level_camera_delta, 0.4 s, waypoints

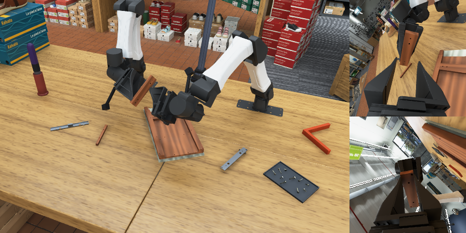R -133 582 894, 64 -1 -77, 49 77 40, 28. L -47 538 878, -80 22 56, 50 76 41, 48. Camera 725, 2 59 81, 100 -3 0

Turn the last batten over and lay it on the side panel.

R500499500500500500490 L464508521498502500500
